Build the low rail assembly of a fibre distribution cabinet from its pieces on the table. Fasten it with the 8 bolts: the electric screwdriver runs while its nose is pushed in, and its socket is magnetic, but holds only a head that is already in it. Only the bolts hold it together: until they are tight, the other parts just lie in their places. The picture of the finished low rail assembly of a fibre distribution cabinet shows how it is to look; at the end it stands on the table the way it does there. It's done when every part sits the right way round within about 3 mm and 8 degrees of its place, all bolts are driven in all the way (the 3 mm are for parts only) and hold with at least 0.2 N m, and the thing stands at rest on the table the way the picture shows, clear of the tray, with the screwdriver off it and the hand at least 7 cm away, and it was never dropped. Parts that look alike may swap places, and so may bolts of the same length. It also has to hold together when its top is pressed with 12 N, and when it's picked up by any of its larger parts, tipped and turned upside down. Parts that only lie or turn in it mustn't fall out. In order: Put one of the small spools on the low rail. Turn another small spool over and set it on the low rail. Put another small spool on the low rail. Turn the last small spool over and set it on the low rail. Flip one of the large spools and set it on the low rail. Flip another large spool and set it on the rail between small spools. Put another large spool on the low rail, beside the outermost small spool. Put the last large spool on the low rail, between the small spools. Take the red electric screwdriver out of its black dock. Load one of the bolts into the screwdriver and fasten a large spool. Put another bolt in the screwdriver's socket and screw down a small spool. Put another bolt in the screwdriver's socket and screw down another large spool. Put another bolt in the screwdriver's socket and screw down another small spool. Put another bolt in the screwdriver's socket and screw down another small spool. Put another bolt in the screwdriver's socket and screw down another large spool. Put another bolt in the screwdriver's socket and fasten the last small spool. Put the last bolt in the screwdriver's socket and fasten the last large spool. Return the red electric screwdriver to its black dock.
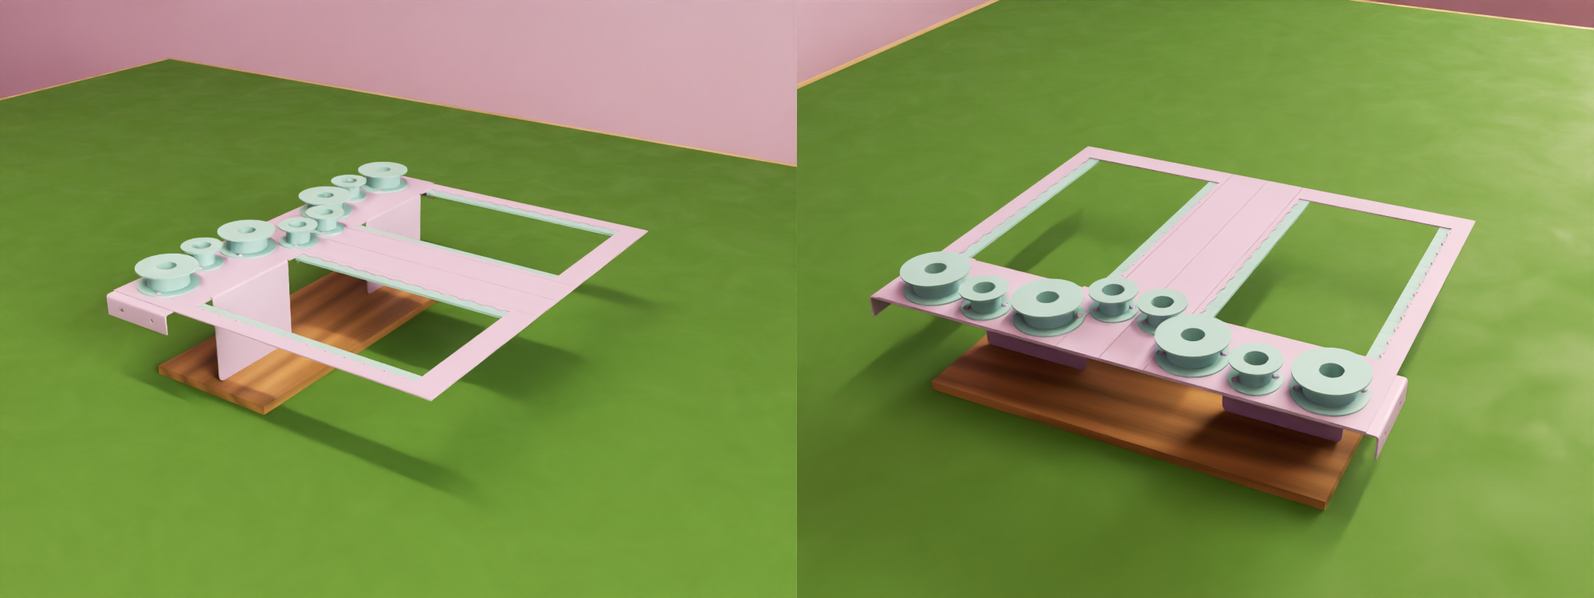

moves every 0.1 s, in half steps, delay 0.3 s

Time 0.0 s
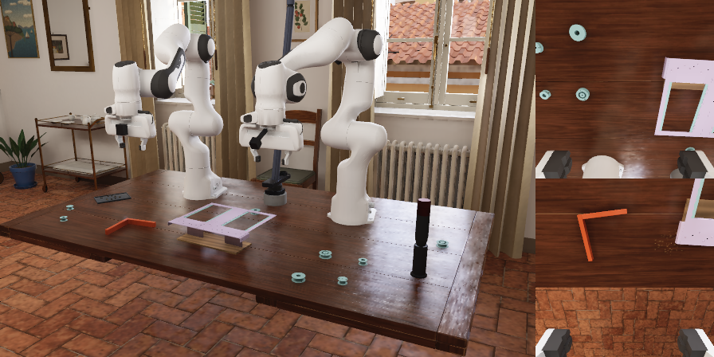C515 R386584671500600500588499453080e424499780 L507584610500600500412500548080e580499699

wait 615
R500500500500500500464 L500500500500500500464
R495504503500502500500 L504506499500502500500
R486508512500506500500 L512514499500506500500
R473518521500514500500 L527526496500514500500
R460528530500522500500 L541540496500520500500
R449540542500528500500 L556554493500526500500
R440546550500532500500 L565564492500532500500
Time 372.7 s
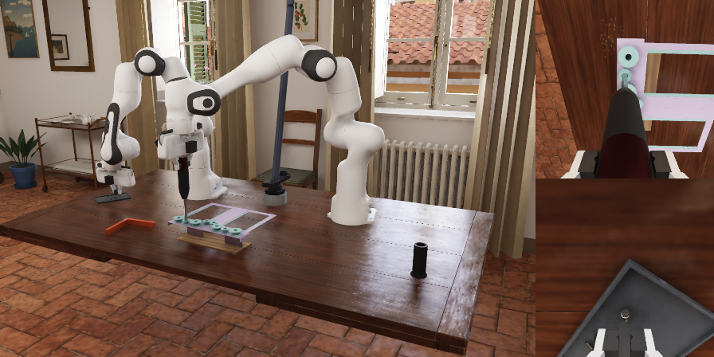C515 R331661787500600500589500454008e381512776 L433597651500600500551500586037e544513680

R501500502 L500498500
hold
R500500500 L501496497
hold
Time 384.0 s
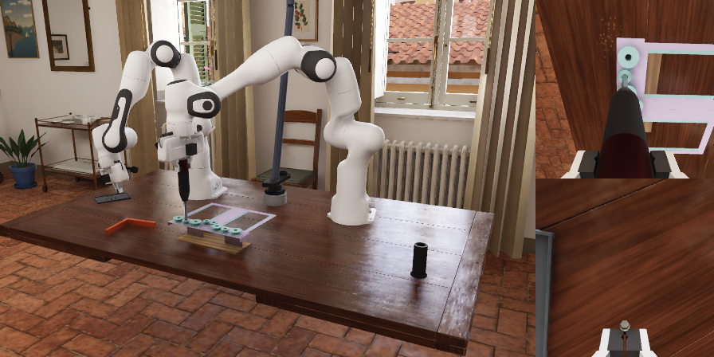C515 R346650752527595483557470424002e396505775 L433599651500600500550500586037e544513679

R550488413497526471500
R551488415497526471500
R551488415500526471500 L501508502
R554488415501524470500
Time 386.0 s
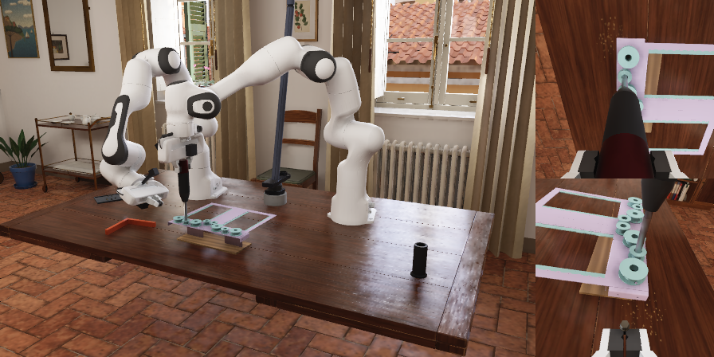C515 R412636667580535451450492414002e393515750 L433599651500600500550500586037e544513679

R537516473503504491500
R526518482
R515518490
R507516496
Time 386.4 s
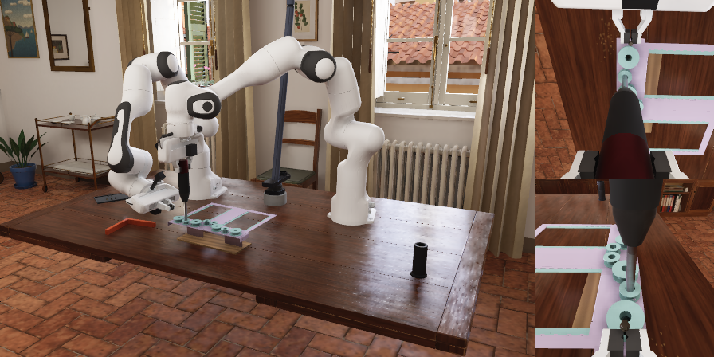C515 R421637660581528449447500415002e392519744 L433599651500600500550500586037e544513679

R503514498
R500510500
R498508501
R500506500
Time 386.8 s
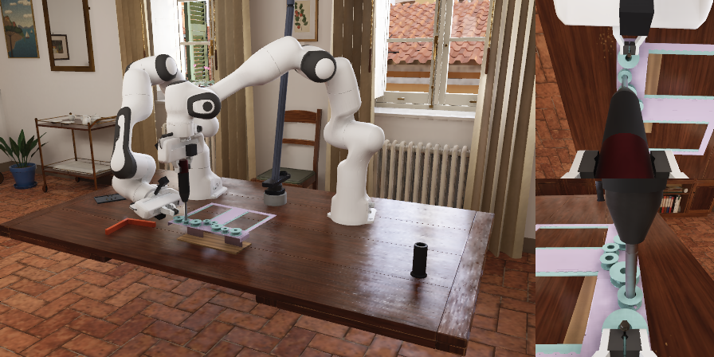C515 R423641659581528449447500415002e390522741 L433599651500600500550500586037e544513679

hold
R500506500
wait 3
Re517500489
hold
hold
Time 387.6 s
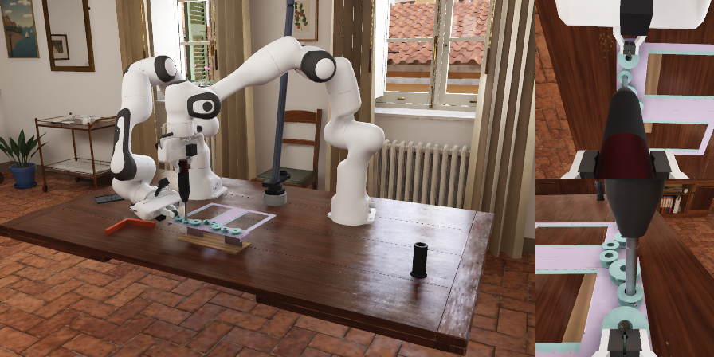C515 R423641659581527449447500415002e390523741 L433599651500600500550500586037e544513679

hold
L500502500
L500496500
L502488499
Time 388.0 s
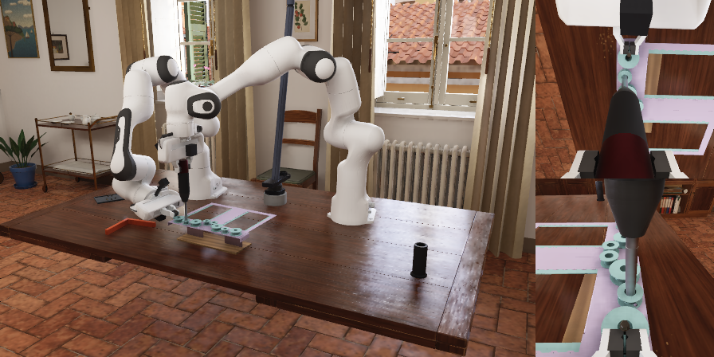C515 R423641659581527449447500415002e392522740 L433599651500600500550500586037e544513679

L502480499
L502468499500502500500
L499462496500506500500
R500504500 L500460483500516500500
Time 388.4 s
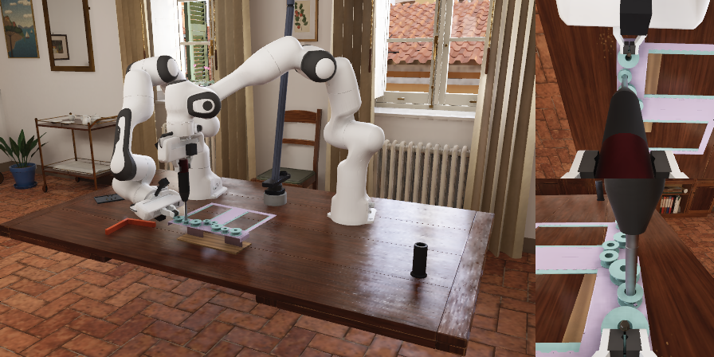C515 R423641659581527449447500415002e392522740 L433599651500600500551500586037e545513680

R498502501 L502456467500528500500
R498498501 L506444455500540500500
R497492502 L508438448500548500500
R497488502 L507432439500552500500
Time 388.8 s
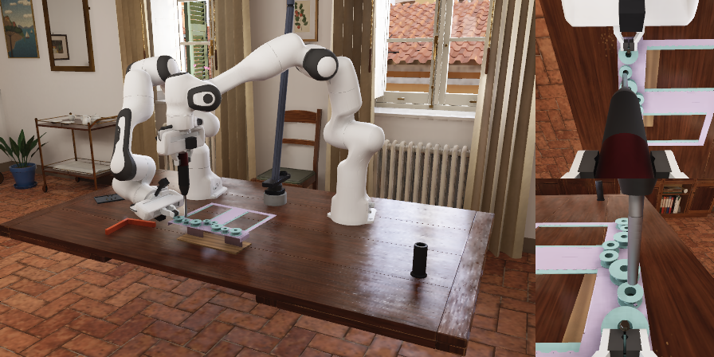C515 R423641659581528449447500415002e392522740 L433591649500600500558500581037e546512680

R495486503 L508438441500548500500
R495484503 L509454453500538500500
R496482498 L507472471500526500500
R505480487 L503488486500514500500
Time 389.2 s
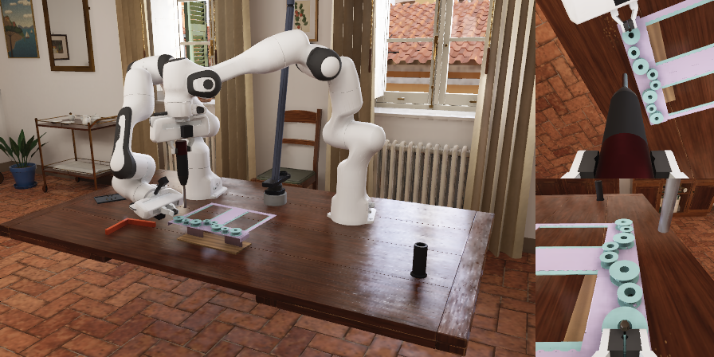C515 R423640659581528449447500415002e393520741 L435578637500600500584500555037e547512676

R515476468500498500500 L501496494
R525472447 L500500500
R532474430498496497500
R541480421497496495500
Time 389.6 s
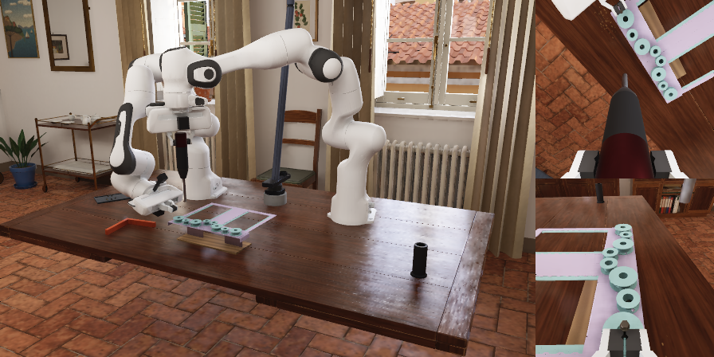C515 R423636657581528449447500415002e395519742 L436573631500600501592499540037e547513675

R544486422497496495500
R541492429497496495500
R533498442497496495500
R521500459497498495500
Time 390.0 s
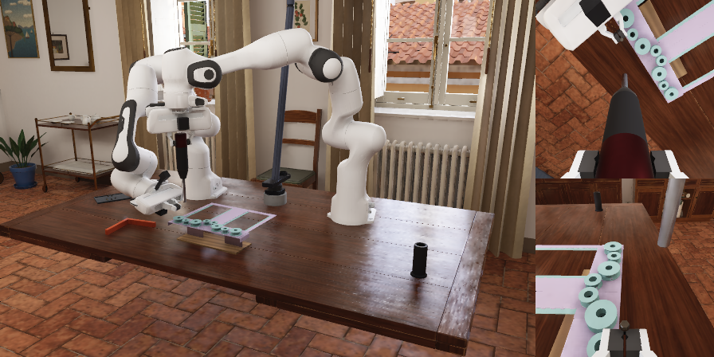C515 R431631640584525452450500413002e397523736 L436573631500600500592500540037e547513675

R512500475
hold
R502500499500500500500
hold
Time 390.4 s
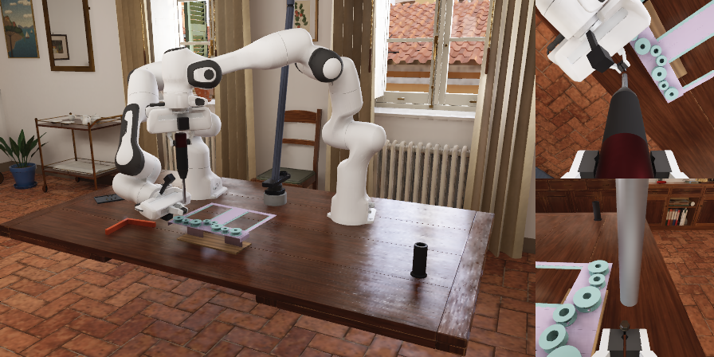C515 R436630631586522453452500412002e396528731 L436573631500600500592500540037e547513675

hold
hold
R500500500
hold
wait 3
